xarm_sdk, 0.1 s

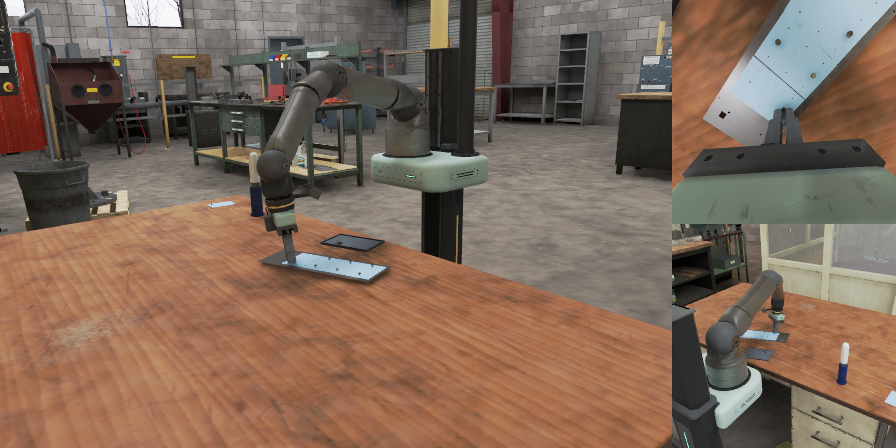R 654 226 786, -12 6 -99, 42 91 0, 5. Base. Camera 1337 1317 1209, -58 -77 -26, -79 61 -3
arm.set_servo_cartesian([653.5, 226.3, 786.0, 179.9, -7.4, 155.1])
arm.set_gripper_position(37)
base.move(0.0, 0.0, 0.0)

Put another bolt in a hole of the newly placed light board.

arm.set_servo_cartesian([652.8, 227.5, 784.0, 179.9, -7.4, 155.1])
